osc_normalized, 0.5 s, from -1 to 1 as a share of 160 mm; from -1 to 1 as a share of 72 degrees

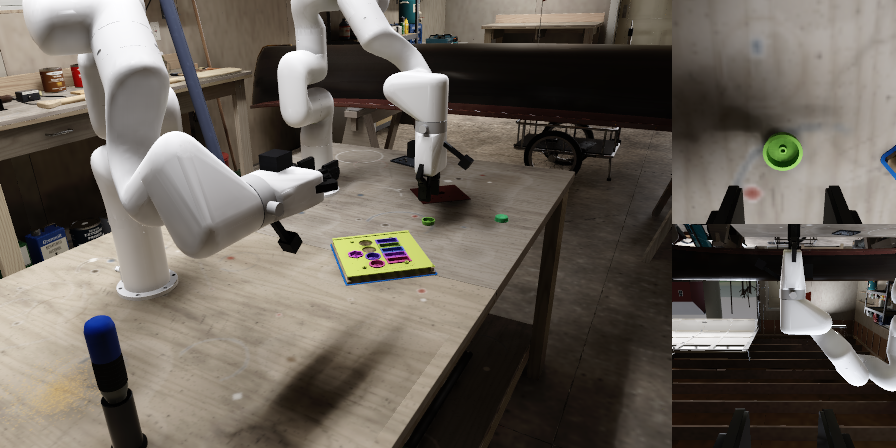R 480 -277 298, 0 100 0, -100 0 0, 39. L 456 248 96, 0 0 -100, 0 -100 0, 46. Camera 950 -951 555, -50 77 -39, 85 53 -4

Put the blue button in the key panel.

[0.000, 0.000, 0.000, 0.000, 0.000, 0.000, 0.13, 0.004, 0.003, -0.327, -0.001, -0.003, 0.002, -0.03]
